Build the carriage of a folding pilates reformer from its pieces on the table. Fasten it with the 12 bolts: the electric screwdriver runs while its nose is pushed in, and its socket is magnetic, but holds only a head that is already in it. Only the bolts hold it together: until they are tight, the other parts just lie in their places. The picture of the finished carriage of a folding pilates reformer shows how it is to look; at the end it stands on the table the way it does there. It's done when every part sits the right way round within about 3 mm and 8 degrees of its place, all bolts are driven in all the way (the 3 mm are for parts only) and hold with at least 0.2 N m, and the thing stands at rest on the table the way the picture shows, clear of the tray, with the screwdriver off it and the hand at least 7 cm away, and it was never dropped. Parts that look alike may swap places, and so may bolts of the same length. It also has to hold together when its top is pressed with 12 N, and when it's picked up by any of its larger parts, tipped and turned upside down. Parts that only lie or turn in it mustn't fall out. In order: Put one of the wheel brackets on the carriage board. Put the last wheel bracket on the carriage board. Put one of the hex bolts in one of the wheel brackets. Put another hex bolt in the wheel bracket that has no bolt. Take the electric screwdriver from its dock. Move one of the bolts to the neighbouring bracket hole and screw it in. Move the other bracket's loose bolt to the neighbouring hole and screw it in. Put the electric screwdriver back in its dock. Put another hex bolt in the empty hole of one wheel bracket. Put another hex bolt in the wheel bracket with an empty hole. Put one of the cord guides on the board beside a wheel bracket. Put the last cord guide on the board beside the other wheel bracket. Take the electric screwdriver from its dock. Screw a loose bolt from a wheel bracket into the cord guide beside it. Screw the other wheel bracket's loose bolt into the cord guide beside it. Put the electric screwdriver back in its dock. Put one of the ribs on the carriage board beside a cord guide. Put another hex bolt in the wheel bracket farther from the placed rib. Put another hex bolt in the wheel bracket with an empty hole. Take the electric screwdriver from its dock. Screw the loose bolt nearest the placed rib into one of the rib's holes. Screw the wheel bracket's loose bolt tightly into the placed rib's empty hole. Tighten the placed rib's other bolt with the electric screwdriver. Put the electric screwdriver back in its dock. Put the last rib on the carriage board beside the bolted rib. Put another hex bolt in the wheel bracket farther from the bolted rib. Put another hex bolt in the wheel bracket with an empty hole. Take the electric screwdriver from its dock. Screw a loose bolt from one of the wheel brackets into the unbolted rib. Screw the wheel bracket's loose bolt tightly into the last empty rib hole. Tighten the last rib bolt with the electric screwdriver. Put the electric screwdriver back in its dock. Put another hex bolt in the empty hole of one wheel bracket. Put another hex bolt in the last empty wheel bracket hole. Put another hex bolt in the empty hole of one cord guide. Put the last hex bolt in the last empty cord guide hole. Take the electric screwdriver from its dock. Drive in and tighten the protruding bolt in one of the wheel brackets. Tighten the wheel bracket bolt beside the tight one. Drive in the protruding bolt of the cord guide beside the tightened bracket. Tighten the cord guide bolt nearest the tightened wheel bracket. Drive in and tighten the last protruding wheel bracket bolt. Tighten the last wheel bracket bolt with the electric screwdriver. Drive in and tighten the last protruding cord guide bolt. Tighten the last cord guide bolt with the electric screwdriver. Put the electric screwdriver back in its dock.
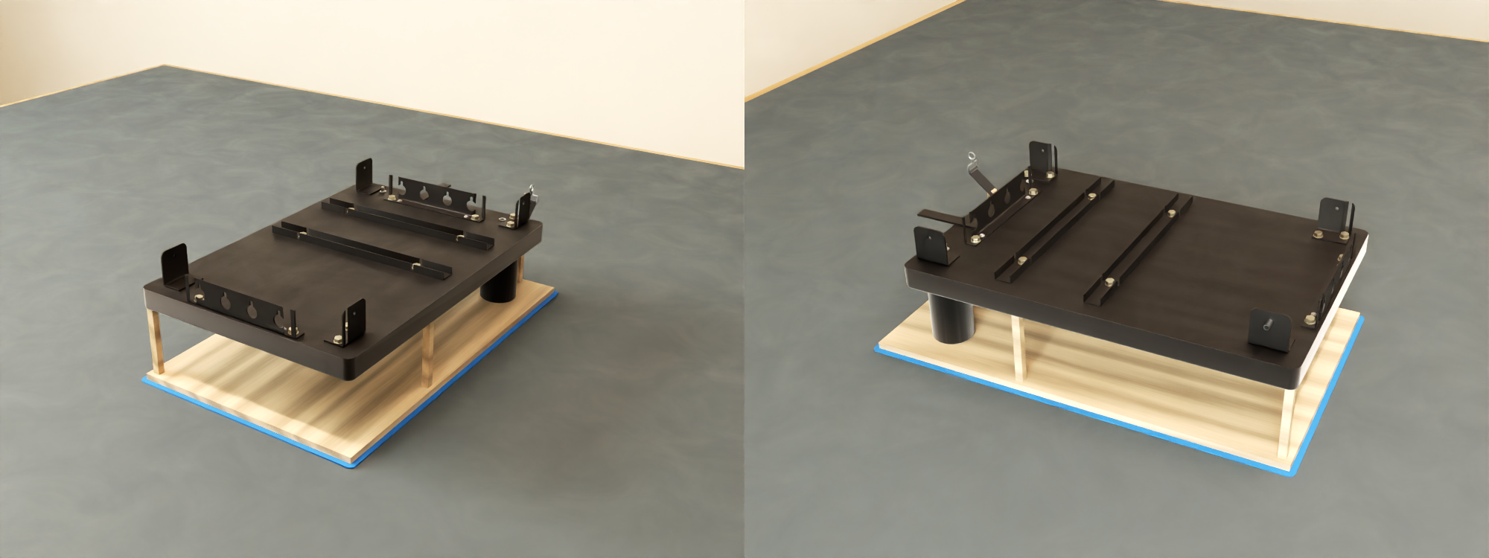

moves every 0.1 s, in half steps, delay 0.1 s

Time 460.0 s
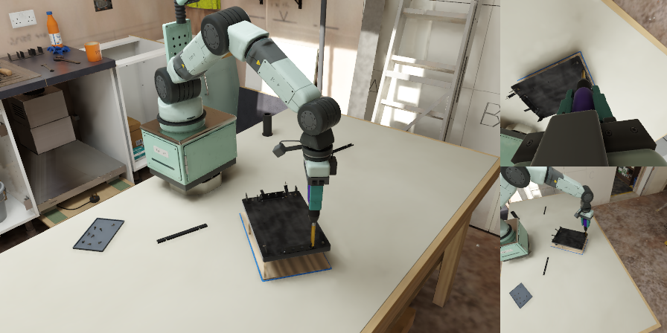C530 R534656475499600500499500400034e484562527

R500502500
hold
R500502500
hold
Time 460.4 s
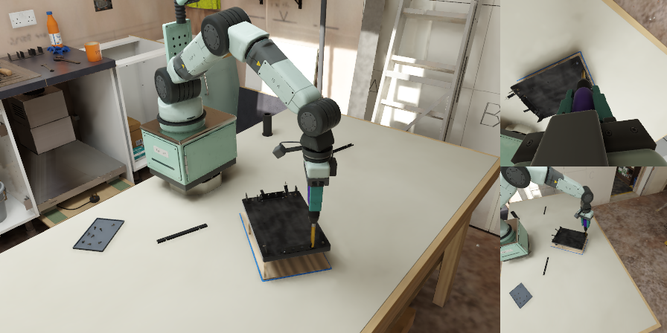C530 R534657475499600500499500400034e484562527

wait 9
R500504500
R500506500
R500508500
R500508500
R500508500
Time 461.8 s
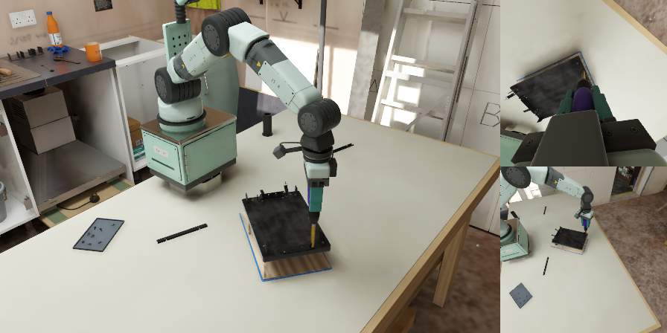C530 R534657475499600500499500400034e484563527

hold
hold
hold
hold
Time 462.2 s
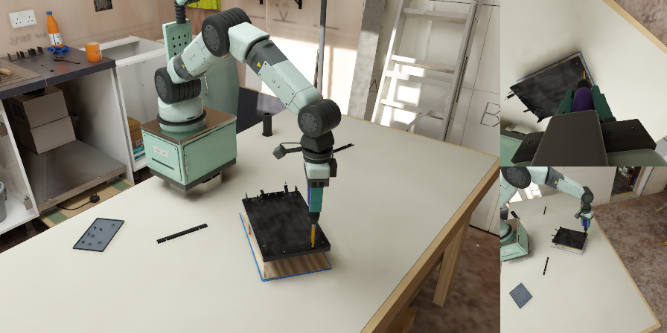C530 R534657475499600500499500400034e484563527

hold
R500508500
hold
hold
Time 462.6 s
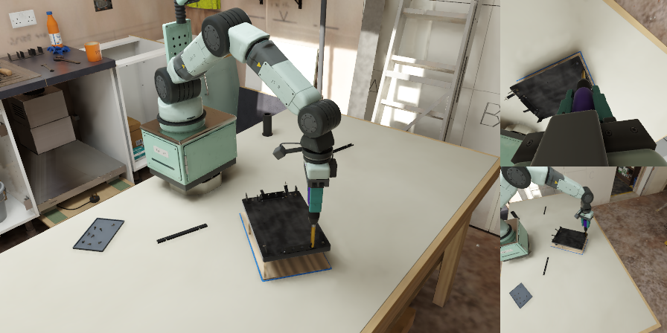C530 R534658474499600500499500400034e484563527

hold
hold
hold
hold
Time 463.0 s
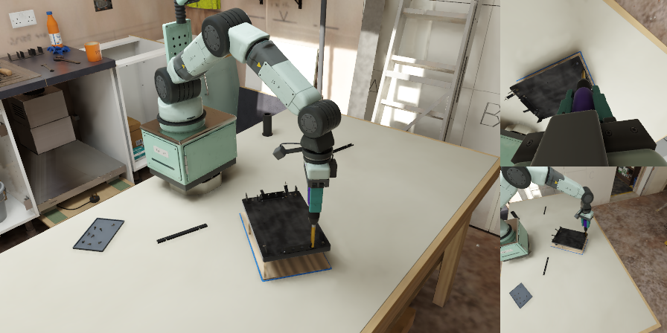C530 R534658474499600500499500400034e484563527

hold
hold
hold
hold
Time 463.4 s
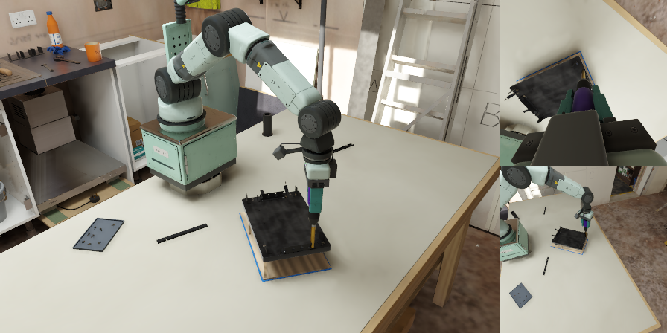C530 R534658474499600500499500400034e484563527

R500504500
R500500500
R500498500
R500498500
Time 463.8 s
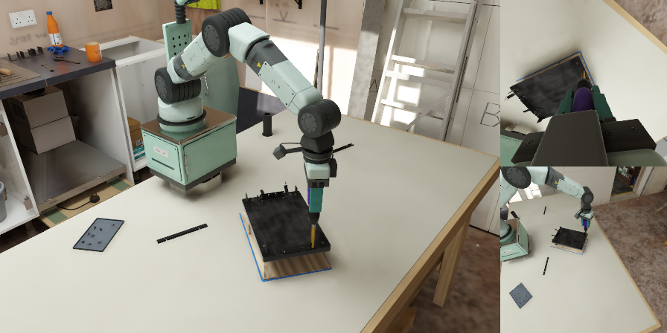C530 R534657475499600500499500400034e484563527

hold
hold
hold
hold
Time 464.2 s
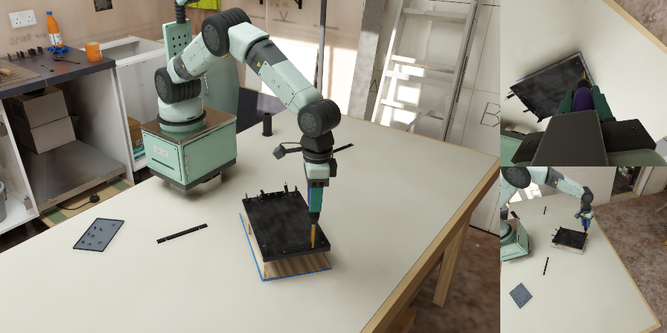C530 R534657475499600500499500400034e484563527

hold
hold
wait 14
R500496500
R500490500
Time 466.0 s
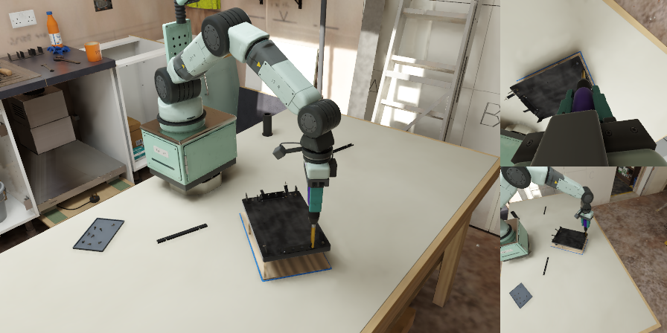C530 R534657475499600500499500400034e484563527

R500486500
R500484500
R499476506
R498462515500498500500
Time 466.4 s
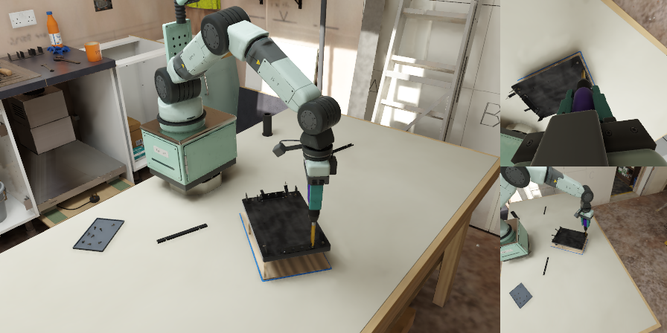C530 R534655475499600500499500400034e483561528

R502456540500494500500
R505462567500490500500
R509468590500486500500
R508476603500482500500
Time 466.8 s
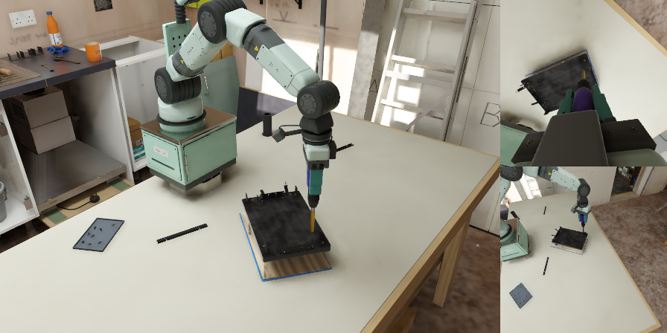C530 R535647487500600499506499400034e481551536

R508482611502480501500
R508484611502478501500
R508488608500476500500
R506490611500474500500
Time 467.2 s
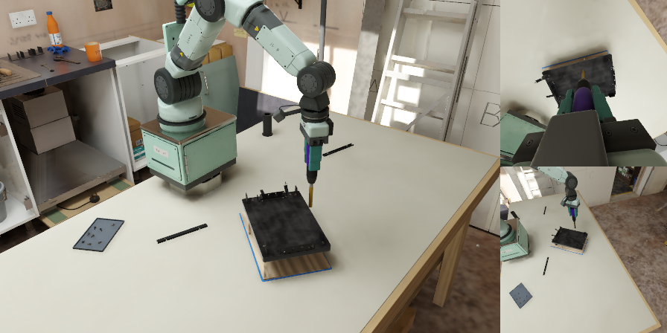C530 R536644508499600500519500402034e478542548

R502492609502474501500
R502492609502474501500
R500492613502472501500
R499494607500472500500
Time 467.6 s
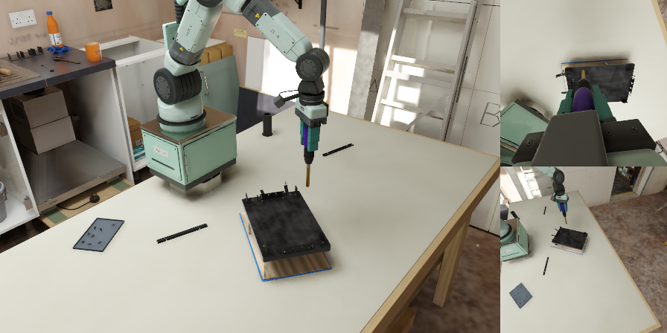C530 R537643531499600499537500407034e475536558

R496494613500470500500
R494494607500470500500
R492494611502468501500
R491496612502468501500
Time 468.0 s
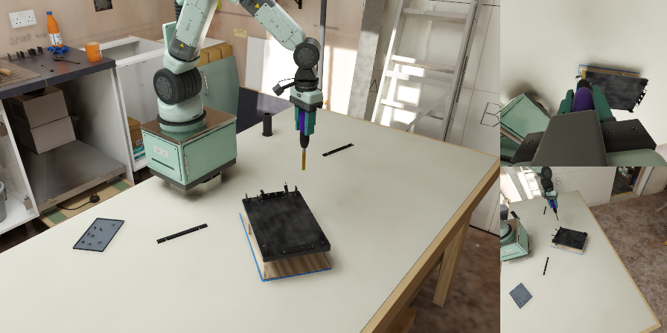C530 R535642557499600499559500419034e473532567

R489496611500468500500
R489496611500470500500
R489496609502470501500
R487496608502470501500
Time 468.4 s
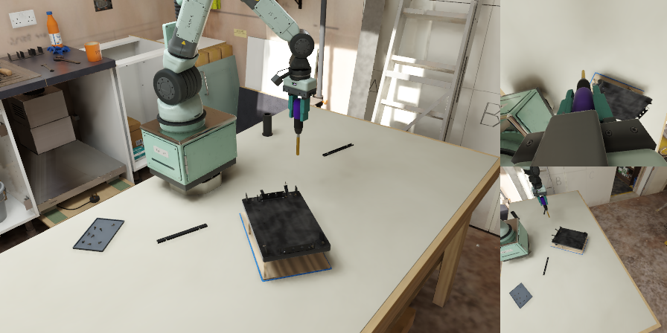C530 R533641580499600499576500435034e471530575

R486496609501470498500
R485496611501470498500
R485496611500470500500
R483498610500470500500
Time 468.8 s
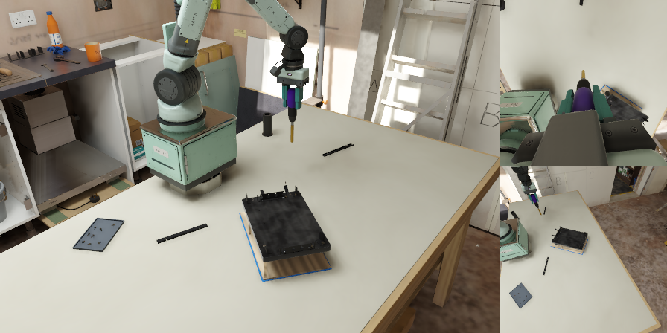C530 R530641600500600499587500450034e471529582

R483498610502472501500
R486498609502474501500
R485498611500476500500
R482498609500478500500
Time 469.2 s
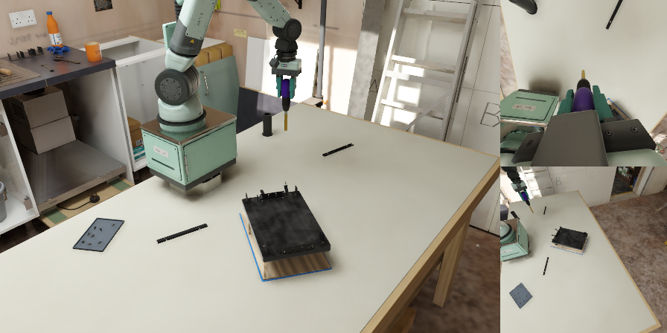C530 R526641623500600499595500468034e475530588

R481498611500480500500
R482500609500480500500
R481502606500482500500
R479502610502486501500
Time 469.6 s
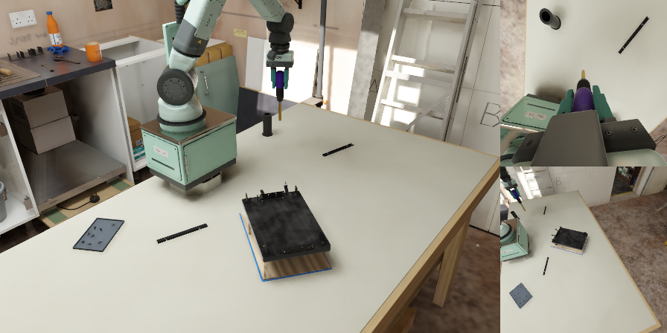C530 R522641649500600499599500484034e482534597

R476504606502492501500
R475508608
R475512605500498500500
R477516597
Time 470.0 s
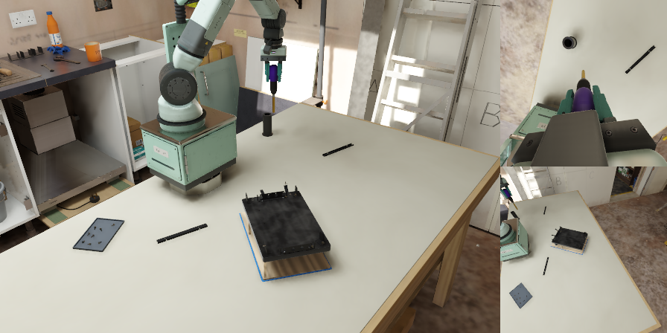C530 R517642668500600499599500488034e488540609

R479522585
R484528569501500498500
R490532542
R495534520
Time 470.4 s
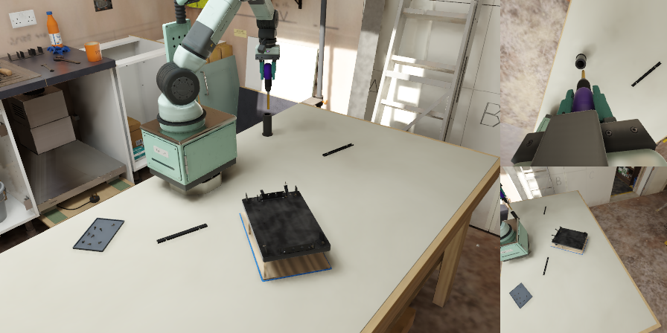C530 R512648686500600499599500489034e491546620

R500524504
hold
hold
hold
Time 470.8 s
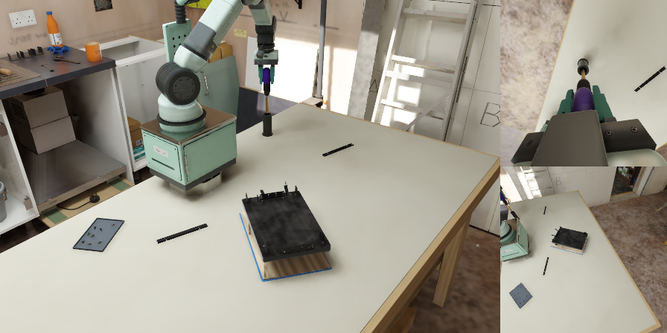C530 R512652686500600499599500488034e492548622

R500498500
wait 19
R500504500
R500508500
R500512500
R500516500
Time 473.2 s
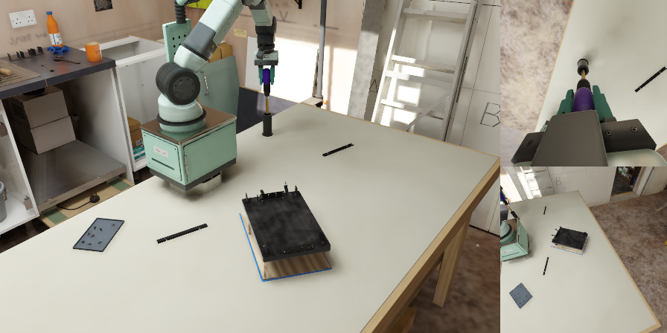C530 R512653686500600499599500488034e492548622

R498526499
R498538499
R500550500
R500556500
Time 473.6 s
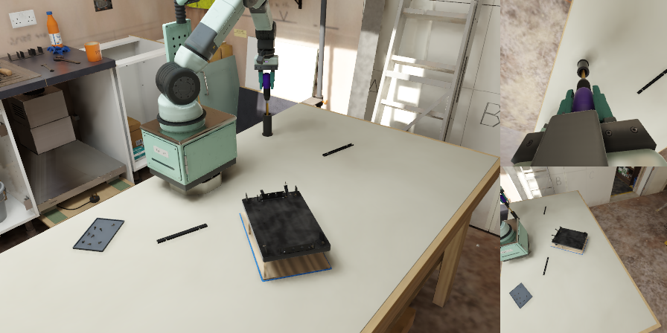C530 R512660686500600499599500488034e495552625

R500556500
R500552500
R500542500
R500530500
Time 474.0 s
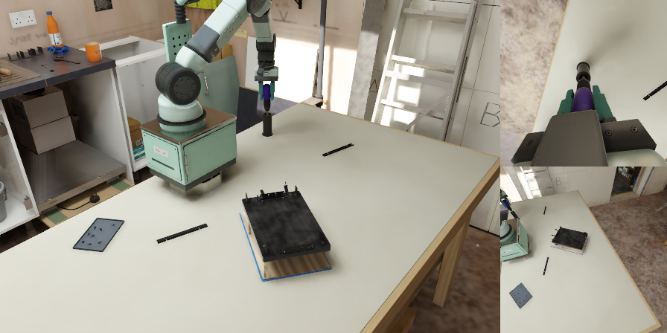C530 R512672686500600499599500489034e498557629

R500520500
R500512500
hold
hold
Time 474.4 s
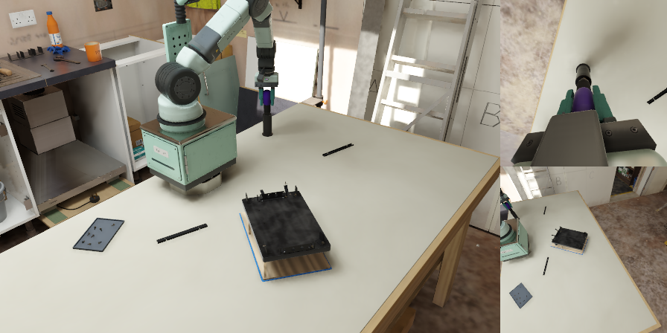C530 R512676686500600499599500489034e498559630

hold
hold
Re492496507
hold
R500500500500500500525
